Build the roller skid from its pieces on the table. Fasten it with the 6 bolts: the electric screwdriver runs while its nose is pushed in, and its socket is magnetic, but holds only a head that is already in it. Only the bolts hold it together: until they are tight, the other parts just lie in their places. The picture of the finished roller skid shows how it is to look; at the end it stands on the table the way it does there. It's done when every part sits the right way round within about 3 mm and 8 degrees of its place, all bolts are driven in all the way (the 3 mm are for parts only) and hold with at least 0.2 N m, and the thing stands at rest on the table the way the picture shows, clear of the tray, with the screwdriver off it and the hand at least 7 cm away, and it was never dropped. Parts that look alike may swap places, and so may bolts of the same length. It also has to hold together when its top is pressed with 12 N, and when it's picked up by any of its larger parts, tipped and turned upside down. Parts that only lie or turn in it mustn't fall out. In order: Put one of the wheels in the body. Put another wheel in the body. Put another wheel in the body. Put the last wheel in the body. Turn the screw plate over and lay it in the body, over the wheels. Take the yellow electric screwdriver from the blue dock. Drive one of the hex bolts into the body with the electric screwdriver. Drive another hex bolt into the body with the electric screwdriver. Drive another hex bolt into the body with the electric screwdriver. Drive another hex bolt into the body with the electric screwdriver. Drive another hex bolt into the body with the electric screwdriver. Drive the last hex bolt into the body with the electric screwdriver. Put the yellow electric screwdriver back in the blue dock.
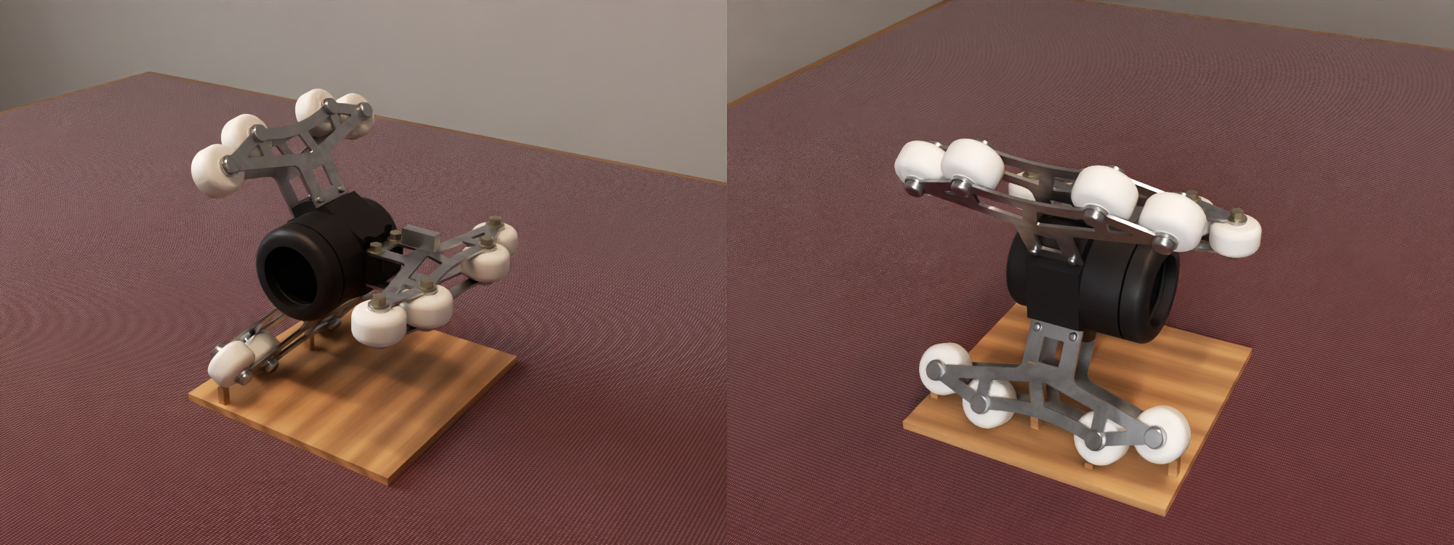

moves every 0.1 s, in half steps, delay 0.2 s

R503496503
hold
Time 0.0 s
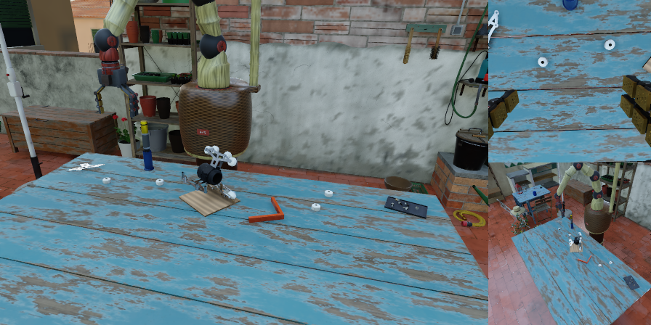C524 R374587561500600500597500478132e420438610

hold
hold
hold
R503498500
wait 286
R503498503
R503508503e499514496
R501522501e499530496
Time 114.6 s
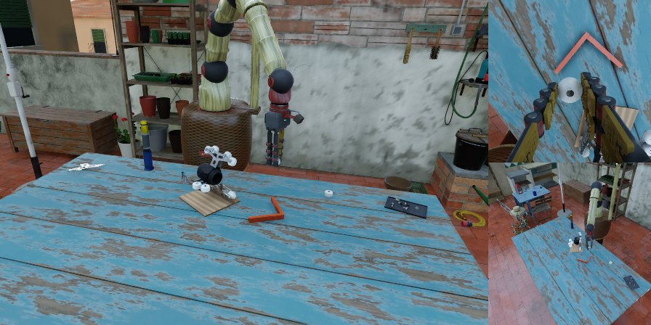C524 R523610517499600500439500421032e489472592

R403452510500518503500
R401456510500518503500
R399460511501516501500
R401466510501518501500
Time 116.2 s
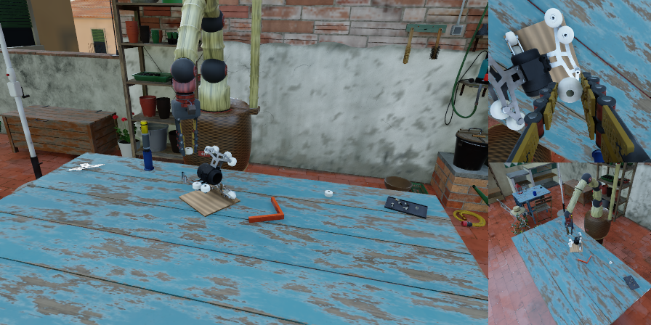C524 R444612524500600502409501458032e454466597

R493554504
R497534503
R500520503
R500512503
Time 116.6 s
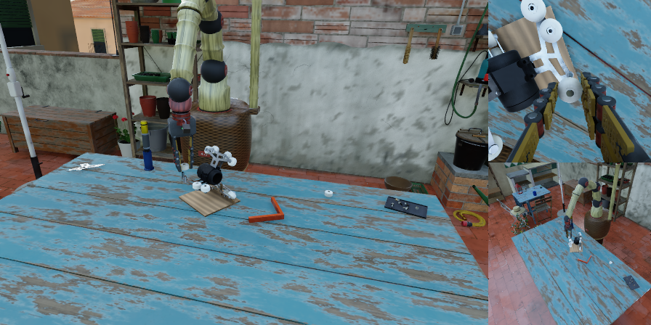C524 R442625524499600502409500459032e452473590

R500508503
R499502501
R499500501
hold
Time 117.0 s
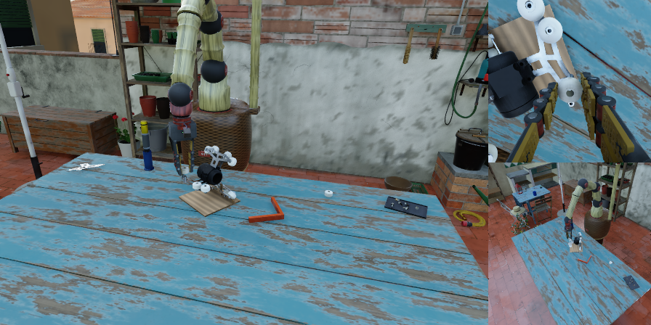C524 R442627524499600501409500459032e452474589

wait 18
R499498501
R499500501
R499500501
R499500501
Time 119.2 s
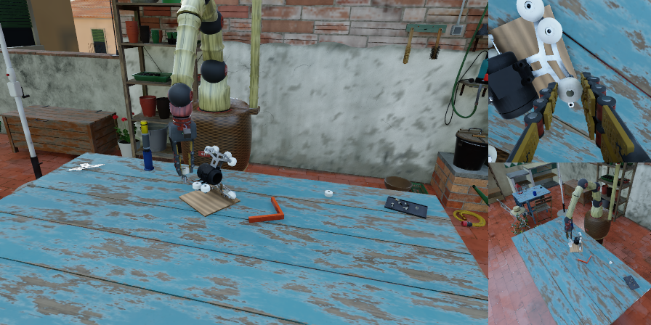C524 R442627524499600501409500459032e452474588

R500500503
R500502503
R499502501
R499502501
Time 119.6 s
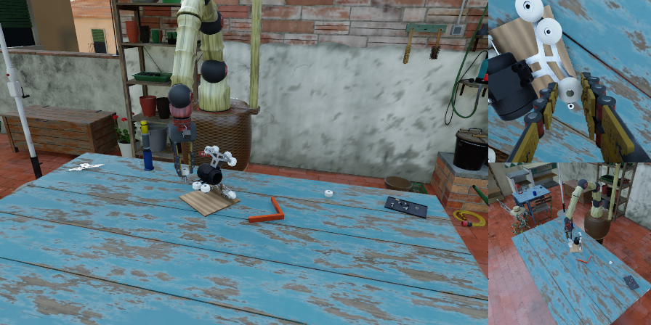C524 R442628524499600501409500459032e452475588

R499504501
R500504503
R500506503
R499506501
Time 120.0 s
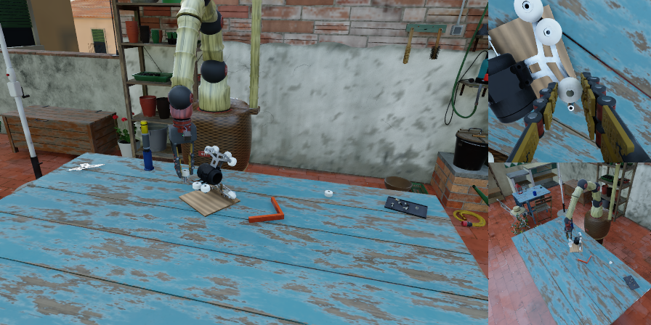C524 R442630524499600501409500459032e452476587

R498508504
R500510503
R500508503
R500508503
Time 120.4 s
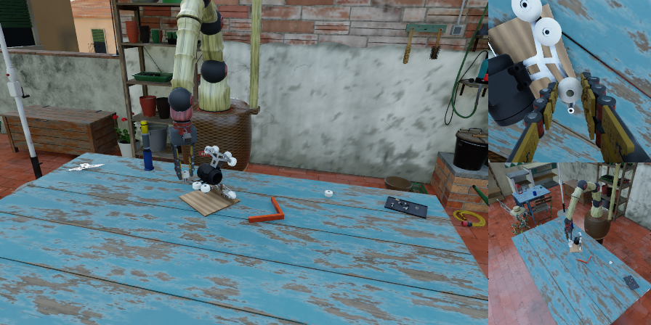C524 R442632524499600501409500459032e451477585

R500508503
R500508503
R499508501
R499506501
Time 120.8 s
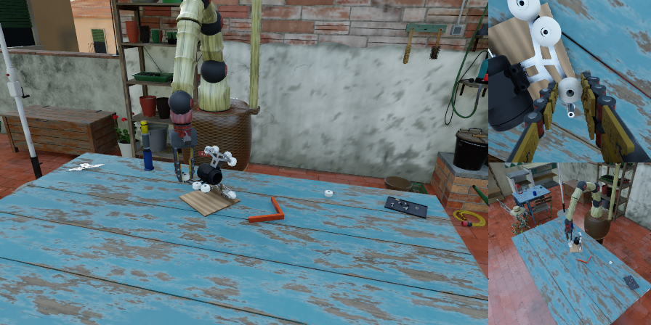C524 R442634524499600501409500459032e451478584

R500504503
R500504503
hold
hold
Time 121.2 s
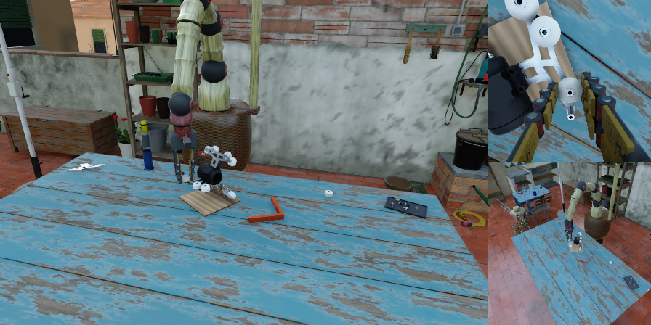C524 R442635524499600501409500459032e451479583

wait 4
R500500503500500500515
R500500503500500500510
hold
hold
hold
R497496503
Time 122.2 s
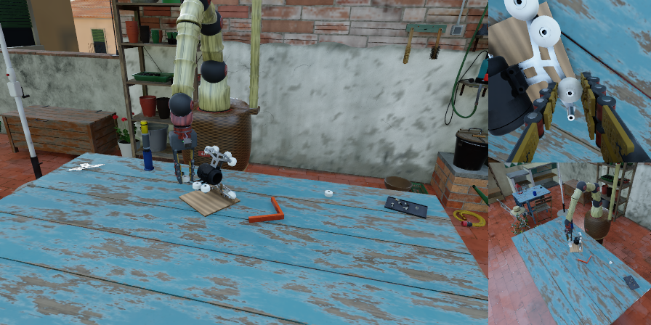C524 R443636524499600502409500459037e451479583

hold
hold
hold
hold
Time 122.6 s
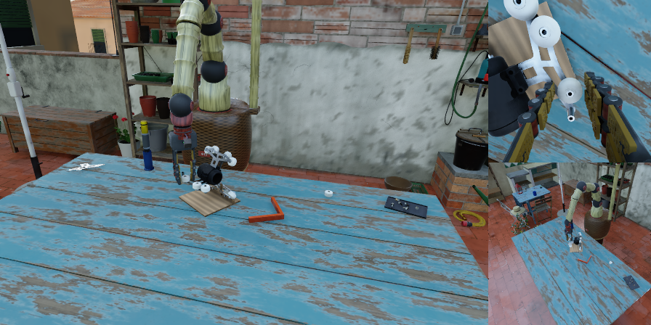C524 R442636524499600502409500459042e451479583

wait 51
R499490501
R497482503
R498468504
R500454506500500500508
R503432503500498500500
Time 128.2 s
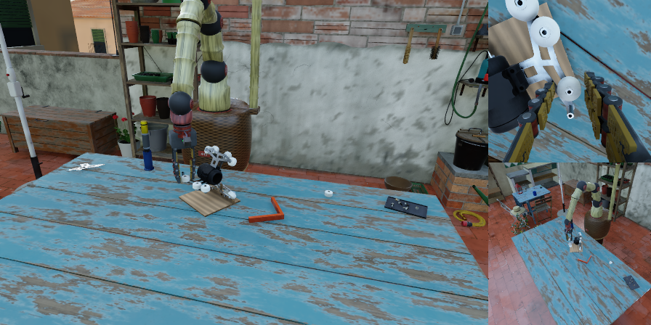C524 R442633524499600502409500459042e451477585

R510412502500494500500
R524404502500492500500
R539406504500490500500
R556418505501488499500
